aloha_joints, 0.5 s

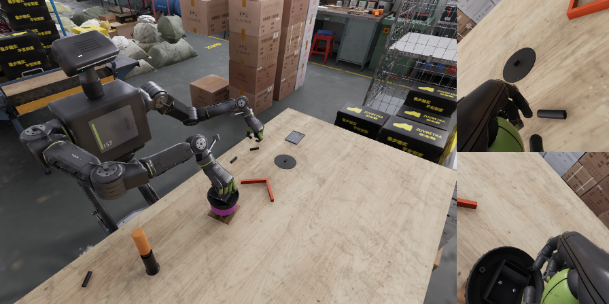R joints 86 -9 -92 76 -127 79 -102, 490 174 147, -4 -1 -100, 98 19 -4, 14, tips 18 27 106, 18 67 108, 7 44 74, -10 40 66, -21 39 60. L joints -14 41 53 87 62 -81 -40, 303 626 41, 0 0 -100, -100 0 0, 14, tips 17 -27 106, 18 -67 108, 6 -44 74, -9 -40 66, -21 -39 59. Torso joints 385. Base. Camera 945 -295 884, -52 57 -64, 75 67 -1
[-0.248, 0.719, 0.923, 1.518, 1.083, -1.406, -0.704, 0.14, 0.017, -0.027, 0.106, 0.018, -0.067, 0.108, 0.006, -0.044, 0.074, -0.009, -0.040, 0.066, -0.021, -0.039, 0.059, 1.503, -0.151, -1.609, 1.325, -2.224, 1.375, -1.784, 0.14, 0.018, 0.027, 0.106, 0.018, 0.067, 0.108, 0.007, 0.044, 0.074, -0.010, 0.040, 0.066, -0.021, 0.039, 0.060, 0.385, 0.000, 0.000, 0.000]

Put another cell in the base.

[-0.183, 0.800, 0.819, 1.346, 1.240, -1.463, -1.023, 0.15, 0.017, -0.026, 0.106, 0.018, -0.067, 0.108, 0.006, -0.044, 0.075, -0.010, -0.040, 0.066, -0.021, -0.039, 0.059, 1.503, -0.151, -1.609, 1.325, -2.224, 1.375, -1.784, 0.14, 0.017, 0.027, 0.106, 0.018, 0.067, 0.108, 0.007, 0.044, 0.074, -0.010, 0.040, 0.066, -0.022, 0.039, 0.059, 0.385, 0.000, 0.000, 0.000]
